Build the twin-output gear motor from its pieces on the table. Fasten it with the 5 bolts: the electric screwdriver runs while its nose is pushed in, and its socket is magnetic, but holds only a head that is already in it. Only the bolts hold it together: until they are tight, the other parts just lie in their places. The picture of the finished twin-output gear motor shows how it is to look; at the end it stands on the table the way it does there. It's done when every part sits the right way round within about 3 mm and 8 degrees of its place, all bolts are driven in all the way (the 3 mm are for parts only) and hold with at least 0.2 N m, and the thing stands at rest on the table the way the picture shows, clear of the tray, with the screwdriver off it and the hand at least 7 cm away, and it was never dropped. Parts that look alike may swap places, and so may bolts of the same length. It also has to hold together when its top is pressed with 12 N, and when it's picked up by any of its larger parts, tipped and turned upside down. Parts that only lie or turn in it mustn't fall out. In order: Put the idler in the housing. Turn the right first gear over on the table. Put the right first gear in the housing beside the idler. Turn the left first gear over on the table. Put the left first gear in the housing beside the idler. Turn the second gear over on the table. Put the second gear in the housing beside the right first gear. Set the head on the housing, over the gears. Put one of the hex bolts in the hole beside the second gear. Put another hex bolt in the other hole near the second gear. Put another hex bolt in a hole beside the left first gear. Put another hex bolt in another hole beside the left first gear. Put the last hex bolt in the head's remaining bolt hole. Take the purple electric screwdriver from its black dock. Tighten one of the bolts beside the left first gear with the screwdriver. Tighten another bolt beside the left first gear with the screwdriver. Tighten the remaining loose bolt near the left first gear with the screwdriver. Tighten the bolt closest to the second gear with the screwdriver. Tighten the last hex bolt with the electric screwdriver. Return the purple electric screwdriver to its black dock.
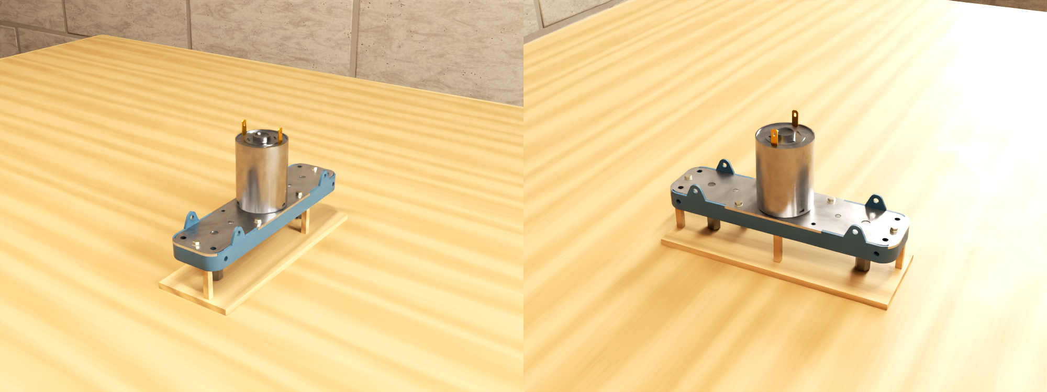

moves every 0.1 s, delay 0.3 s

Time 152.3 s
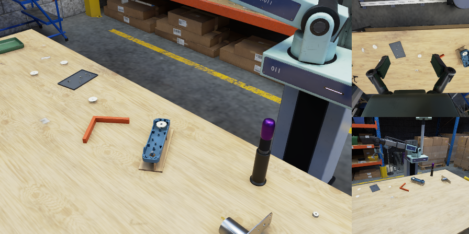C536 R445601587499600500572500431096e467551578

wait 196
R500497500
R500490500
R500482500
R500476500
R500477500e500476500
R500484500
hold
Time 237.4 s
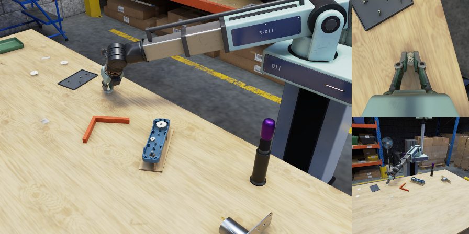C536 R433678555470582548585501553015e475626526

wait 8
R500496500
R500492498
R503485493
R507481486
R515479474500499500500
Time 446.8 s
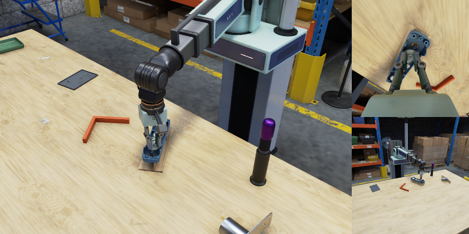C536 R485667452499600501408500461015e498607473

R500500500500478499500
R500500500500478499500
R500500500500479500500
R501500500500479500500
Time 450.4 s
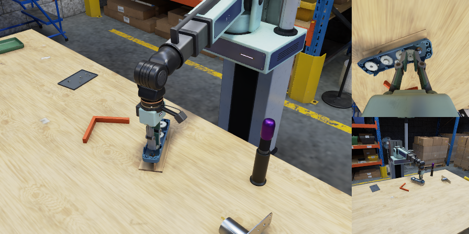C536 R485667453500600496459497409015e497607476

R500500500501478501500
R500500500501478500500
R500500500501478500500
R500500500501478500500
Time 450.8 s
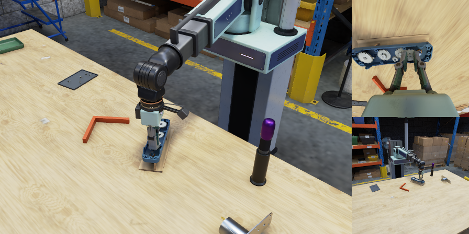C536 R485667453500600498483498401015e497607475

R500500500501478500500
R500500500501478500500
R500500500500478500500
R500500500500478501500
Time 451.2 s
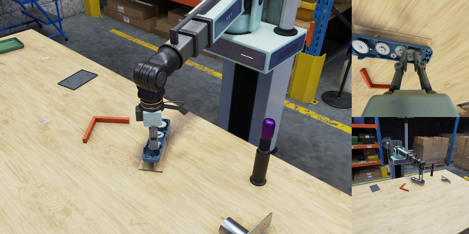C536 R485667453501600499509499400015e497607475

R500500500501478501500
R500500500501478501500
R500500500501481500500
hold
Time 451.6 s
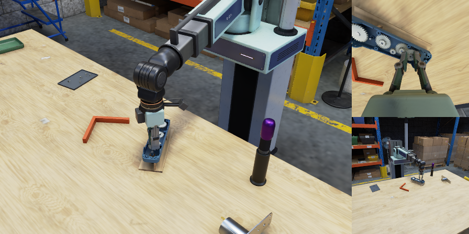C536 R485667453500600499535499406015e497607474

hold
R500500500500498500500
hold
hold
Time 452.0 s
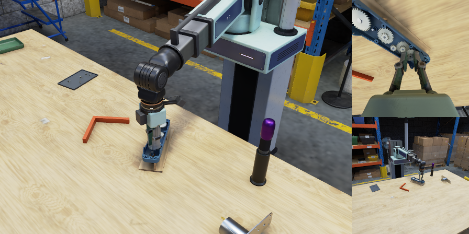C536 R485667453500600501553501415015e497607474

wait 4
R500501500499500500500
R500501500497500500500
R500502500
hold
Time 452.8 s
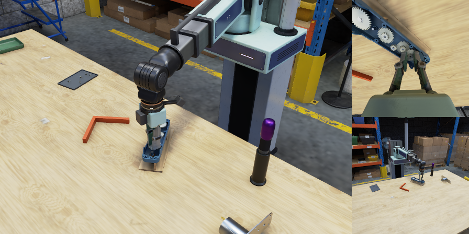C536 R485667453500600500553501415015e497607474

R500502500
hold
R500500500
hold
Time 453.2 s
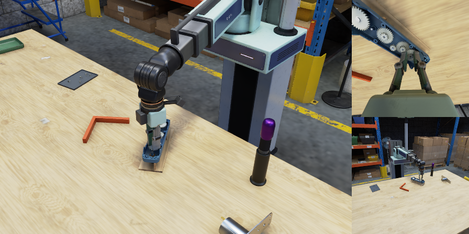C536 R485668453500600498553498416015e497607475

hold
hold
hold
hold
hold
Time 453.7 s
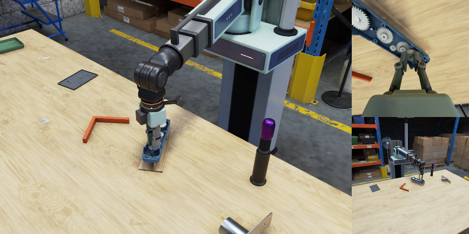C536 R485668453500600498553498416015e497607475

R500499500
R500499500500495500500
R500499500500488500500
R500500500500482500500
R500500500501480500500
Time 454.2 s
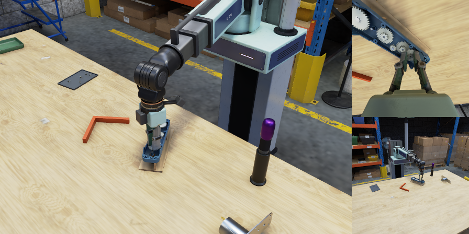C536 R485668453500600498553498416015e497607475

R500500500501479500500
R500500500501478500500
R500500500500478500500
R500500500500478500500
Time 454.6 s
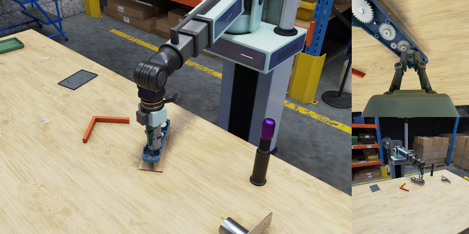C536 R485667453500600498569499428015e497607475

R500500500500478500500
R500500500501478500500
R500500500501478501500
R500500500501478501500
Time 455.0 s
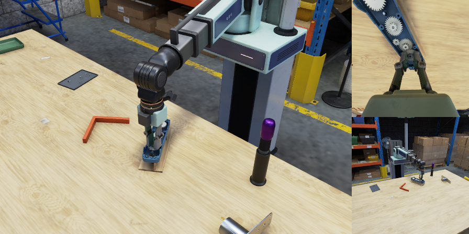C536 R485667453500600499584499445015e497607475

R500500500500478500500
R500500500500478500500
R499500500500478500500
R500500500500478500500
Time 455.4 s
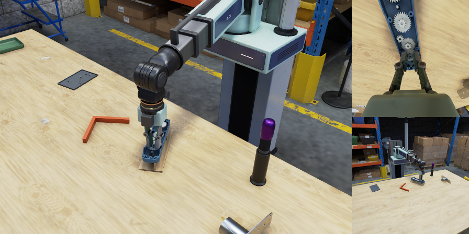C536 R485667453500600500596500472015e497607474

R500500500501483500500
R500500500501490500500
hold
hold
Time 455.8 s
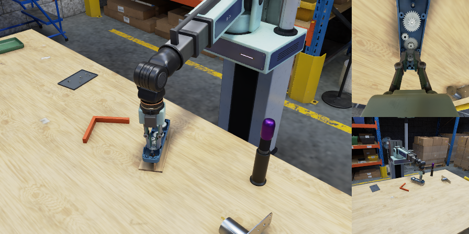C536 R484667453500600500600500495015e497607474

hold
hold
hold
hold
hold
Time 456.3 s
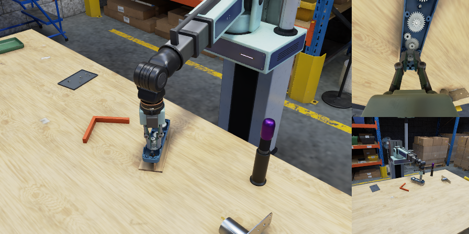C536 R484667453500600501600500503015e497607474

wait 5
R500501500
hold
R500502500
R500502500
R500502500
R500500500
hold
hold
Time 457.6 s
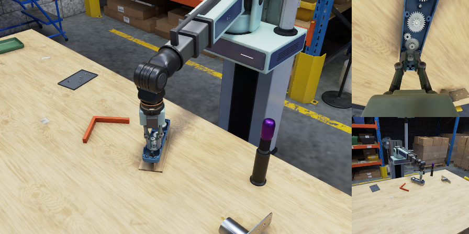C536 R484668453500600501600500503015e497607474

hold
hold
hold
hold
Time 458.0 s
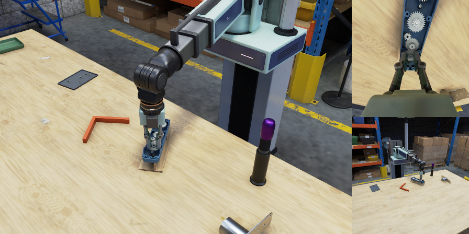C536 R484668453500600501600500503015e497607474

R500499500
R500498500500495500500
R500498500500488500500
R500499500500482500500
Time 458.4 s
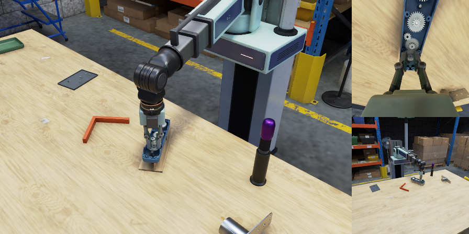C536 R484668453500600501600500503015e497607474

R500500500500479500500
R500500500500478500500
R500500500500478500500
R500500500500478500500
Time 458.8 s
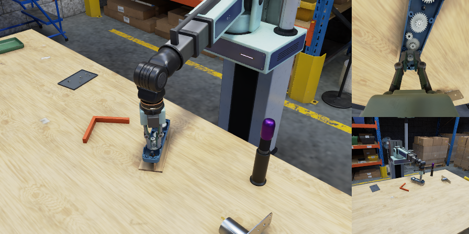C536 R484667453500600501599500514015e497607474

R500500500500478500500
R500500500500478500500
R500500500500478500500
R499500500500478500500
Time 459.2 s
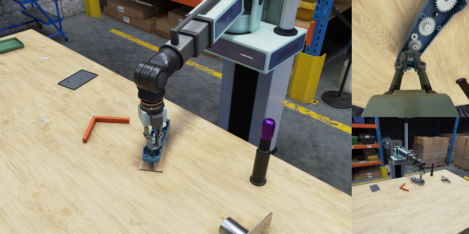C536 R484667453500600500592500539015e497607474

R499500500500478500500
R499500500500478499500
R500500500500478499500
R500500500500478500500
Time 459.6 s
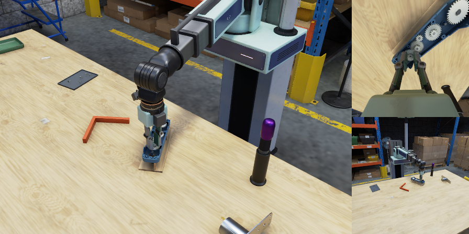C536 R484667453499600500579500562015e497607474

R500500500499478500500
R500500500499483500500
R500500500500490500500
hold
